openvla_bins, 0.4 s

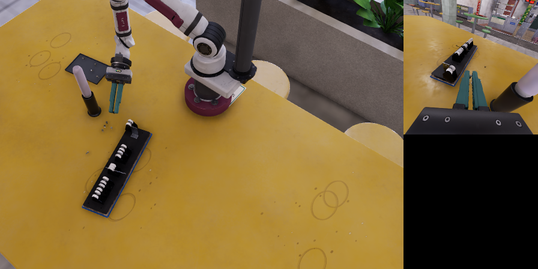R -292 -83 1264, -11 98 -16, -99 -12 -3, 6. Camera 1875, 0 -52 -85

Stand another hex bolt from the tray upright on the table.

122 149 157 113 157 155 1
